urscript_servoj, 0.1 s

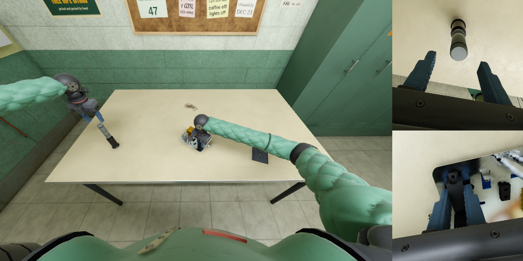R joints 49 31 -72 108 55 -95 106, 655 -34 30, 1 0 -100, 60 80 1, 19. L joints 96 78 -104 109 88 -81 31, 670 546 245, 0 0 -100, 0 -100 0, 60. Torso joints 736. Base. Head -1 47. Camera 142 4 734, 67 -1 -74, -1 -100 0
servoj([0.8621, 0.5467, -1.2596, 1.8817, 0.9649, -1.6502, 1.8525]) # right
rq_move(211) # right
servoj([1.6750, 1.3637, -1.8169, 1.9036, 1.5358, -1.4218, 0.5431]) # left
rq_move(117) # left
set_torso([0.736])
set_base([0.000, 0.000, 0.0000])
set_head([-0.0113, 0.8249])

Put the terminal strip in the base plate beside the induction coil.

servoj([0.8601, 0.5472, -1.2606, 1.8799, 0.9620, -1.6473, 1.8511]) # right
rq_move(255) # right
